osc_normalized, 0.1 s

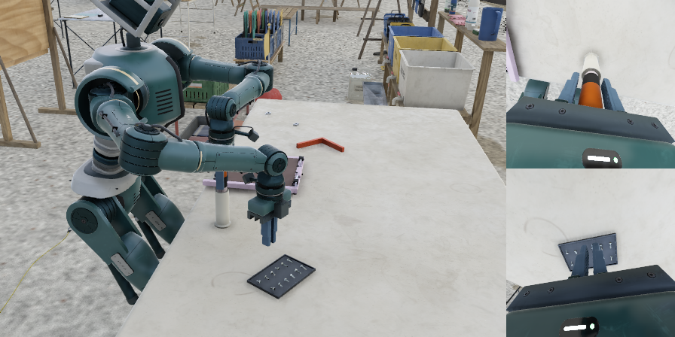R 461 -299 78, 0 0 -100, 50 87 0, 9. L 304 -122 137, -1 0 -100, 0 -100 0, 42. Base. Camera 602 -1349 738, -16 90 -41, 98 17 1

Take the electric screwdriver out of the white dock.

[0.000, 0.000, 0.000, 0.000, 0.000, 0.000, 0.83, 0.000, 0.000, -0.003, 0.000, 0.000, 0.000, 0.24, 0.000, 0.000, 0.000]
